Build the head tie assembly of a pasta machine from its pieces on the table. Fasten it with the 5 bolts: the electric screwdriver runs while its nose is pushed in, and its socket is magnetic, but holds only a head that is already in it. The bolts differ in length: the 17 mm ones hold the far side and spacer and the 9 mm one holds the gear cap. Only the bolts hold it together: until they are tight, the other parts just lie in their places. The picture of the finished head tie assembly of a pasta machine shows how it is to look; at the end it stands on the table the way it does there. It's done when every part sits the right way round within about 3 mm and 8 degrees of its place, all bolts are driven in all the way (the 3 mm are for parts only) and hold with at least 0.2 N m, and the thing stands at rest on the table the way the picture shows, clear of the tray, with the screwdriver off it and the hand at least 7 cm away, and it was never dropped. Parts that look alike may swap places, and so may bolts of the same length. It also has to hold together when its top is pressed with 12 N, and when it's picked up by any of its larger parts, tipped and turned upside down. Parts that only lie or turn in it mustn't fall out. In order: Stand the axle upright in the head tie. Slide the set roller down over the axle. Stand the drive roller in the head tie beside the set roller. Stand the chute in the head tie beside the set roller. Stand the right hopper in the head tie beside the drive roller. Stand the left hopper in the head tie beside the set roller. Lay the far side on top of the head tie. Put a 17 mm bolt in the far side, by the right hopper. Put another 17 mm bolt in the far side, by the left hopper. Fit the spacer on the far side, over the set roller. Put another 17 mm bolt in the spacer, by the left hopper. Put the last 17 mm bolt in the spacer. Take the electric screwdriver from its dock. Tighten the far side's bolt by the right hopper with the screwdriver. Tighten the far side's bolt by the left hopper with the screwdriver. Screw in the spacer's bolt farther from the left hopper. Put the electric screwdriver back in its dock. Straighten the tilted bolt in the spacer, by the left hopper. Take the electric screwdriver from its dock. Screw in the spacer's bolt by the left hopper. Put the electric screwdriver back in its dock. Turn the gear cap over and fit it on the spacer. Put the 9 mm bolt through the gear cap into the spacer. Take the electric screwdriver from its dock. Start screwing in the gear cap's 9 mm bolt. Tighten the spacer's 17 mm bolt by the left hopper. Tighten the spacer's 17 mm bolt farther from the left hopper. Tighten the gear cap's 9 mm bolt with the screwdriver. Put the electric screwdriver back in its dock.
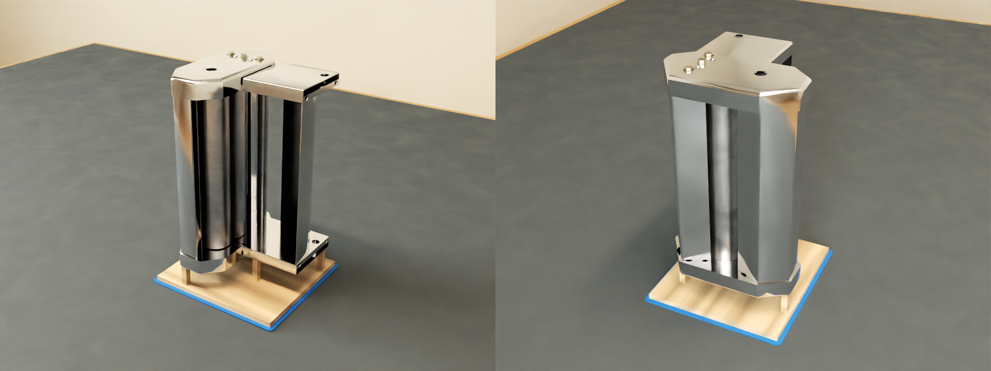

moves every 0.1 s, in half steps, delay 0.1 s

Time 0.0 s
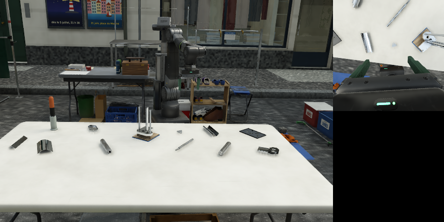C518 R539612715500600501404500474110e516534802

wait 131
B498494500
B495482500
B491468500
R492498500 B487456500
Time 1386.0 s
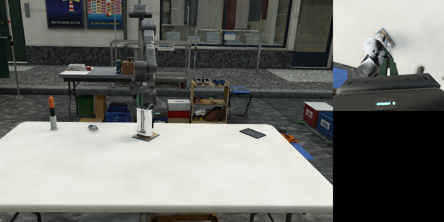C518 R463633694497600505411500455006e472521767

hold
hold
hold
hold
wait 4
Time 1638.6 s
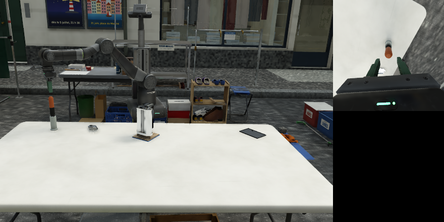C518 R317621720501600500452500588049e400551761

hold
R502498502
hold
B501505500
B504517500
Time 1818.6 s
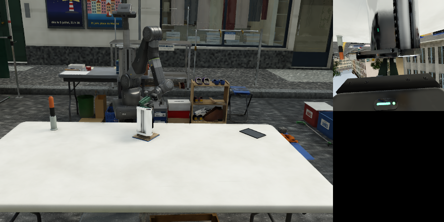C518 R464631697431534436568501427006e479530765

R500502502
hold
R498502504
hold
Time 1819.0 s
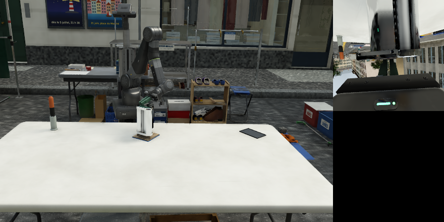C518 R464631697431534436568501427006e479531765

hold
hold
hold
hold
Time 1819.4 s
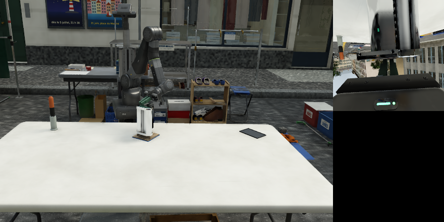C518 R464631697431534436568500427006e479530765

hold
hold
hold
hold
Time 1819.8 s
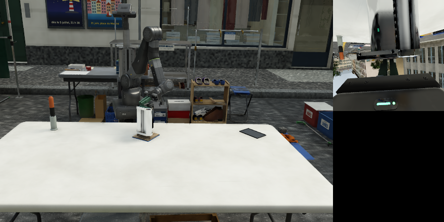C518 R464631697431534436568500427006e479530765

hold
hold
hold
hold
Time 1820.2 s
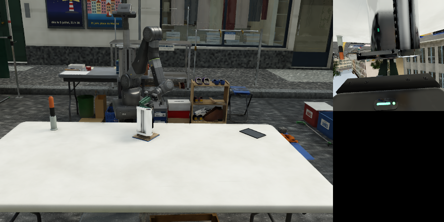C518 R464631697431534436568500427006e479530765

hold
hold
hold
hold
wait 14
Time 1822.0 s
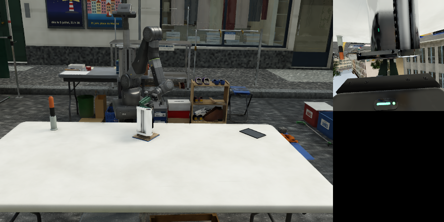C518 R464631697431534436568500427006e479530765

hold
hold
hold
hold
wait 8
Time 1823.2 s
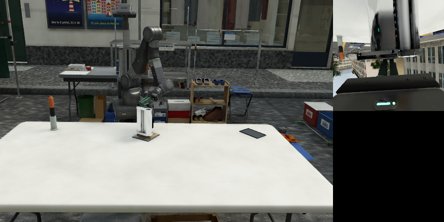C518 R464631697431534436568500427006e479530766

hold
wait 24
R500500498
R500500496
hold
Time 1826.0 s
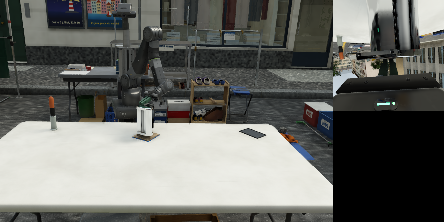C518 R464631697431534436568501427006e479530765

R500502500
hold
R500500502
hold
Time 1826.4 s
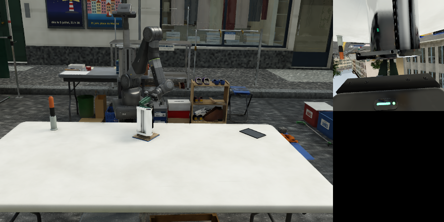C518 R464631697431534436568501427006e479531765

R498500500
R496500500
R496500498
hold
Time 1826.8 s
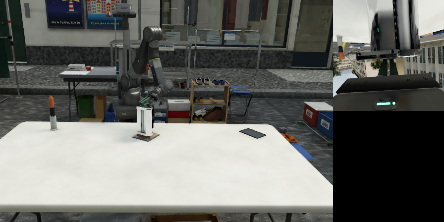C518 R464631697431534436568501427006e479530765

R500502498
hold
R502500498
hold
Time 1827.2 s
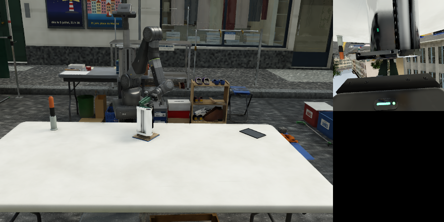C518 R464631697431534436568501427006e479531765

R502500500
R500500502
R498502502
R496500502
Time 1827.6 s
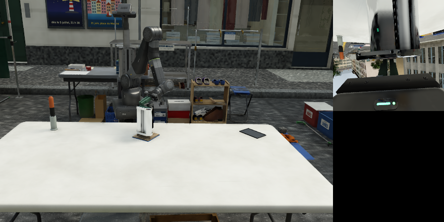C518 R464631697431534436568501427006e479530765

hold
R496500498
R496500496
R500502496
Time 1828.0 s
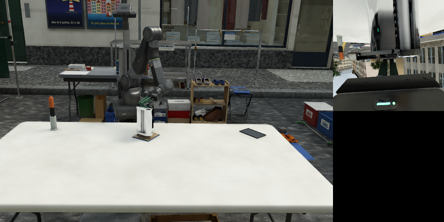C518 R464631697431534436568501427006e479530765

hold
R500500498
hold
hold
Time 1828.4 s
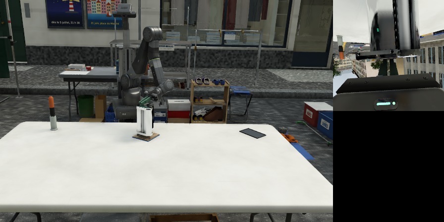C518 R464631697431534436568501427006e479531765

R500502498
hold
R500500498
hold
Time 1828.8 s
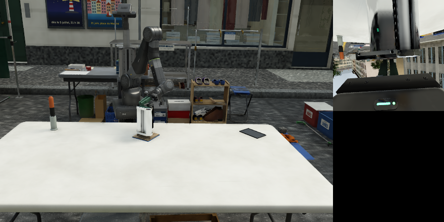C518 R464631697431534436568501427006e479531765

hold
hold
hold
hold
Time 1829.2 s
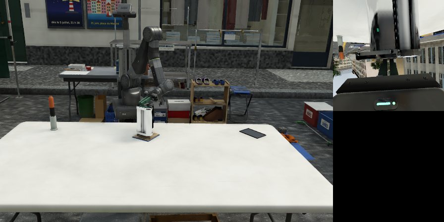C518 R464631697431534436568501427006e479530765

hold
hold
hold
hold
